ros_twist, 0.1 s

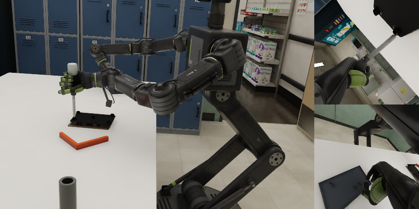R 410 -443 41, -13 -11 -99, -65 76 0, 0, tips 17 36 106, 19 58 108, 6 44 74, -10 40 66, -22 39 59. L 670 80 168, 86 51 -6, -50 85 13, 0, tips 35 -66 101, 20 -38 68, 6 -37 68, -9 -32 64, -22 -30 62. Base. Camera 553 1269 507, -22 -92 -31, -98 21 7

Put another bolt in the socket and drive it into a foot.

right_twist: {linear: {x: 0.000, y: 0.000, z: 0.000}, angular: {x: 0.00, y: 0.00, z: 0.00}}
right_gripper: {position: 0.001}
right_thumb: {thumb_x: 0.000, thumb_y: 0.000, thumb_z: 0.000}
right_index: {index_x: 0.000, index_y: 0.000, index_z: 0.000}
right_middle: {middle_x: 0.000, middle_y: 0.000, middle_z: 0.000}
right_ring: {ring_x: 0.000, ring_y: 0.000, ring_z: 0.000}
right_little: {little_x: 0.000, little_y: 0.000, little_z: 0.000}
left_twist: {linear: {x: 0.009, y: 0.003, z: 0.000}, angular: {x: 0.00, y: 0.00, z: 0.00}}
left_gripper: {position: 0.000}
left_thumb: {thumb_x: 0.000, thumb_y: 0.000, thumb_z: 0.000}
left_index: {index_x: 0.000, index_y: 0.000, index_z: 0.000}
left_middle: {middle_x: 0.000, middle_y: 0.000, middle_z: 0.000}
left_ring: {ring_x: 0.000, ring_y: 0.000, ring_z: 0.000}
left_little: {little_x: 0.000, little_y: 0.000, little_z: 0.000}
cmd_vel: {linear: {x: 0.000, y: 0.000}, angular: {z: 0.00}}
